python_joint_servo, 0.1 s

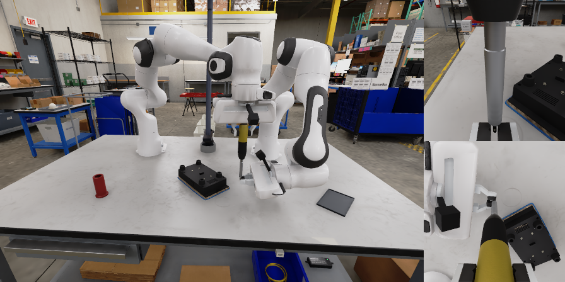R joints 37 32 13 80 -8 69 41, 544 161 295, 1 0 -100, 17 -99 0, 30. L joints -18 35 18 126 80 75 21, 546 172 115, 0 -99 -12, -100 0 0, 6. Camera 1169 94 487, -94 -6 -34, -6 100 1
right.servo_j([0.648, 0.557, 0.233, 1.388, -0.134, 1.209, 0.722])
right.gripper.move(0.030)
left.servo_j([-0.317, 0.607, 0.311, 2.204, 1.403, 1.309, 0.375])
left.gripper.move(0.006)

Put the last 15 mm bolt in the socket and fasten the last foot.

right.servo_j([0.649, 0.559, 0.233, 1.383, -0.134, 1.214, 0.722])
right.gripper.move(0.001)
left.servo_j([-0.318, 0.606, 0.310, 2.204, 1.403, 1.310, 0.376])
left.gripper.move(0.017)
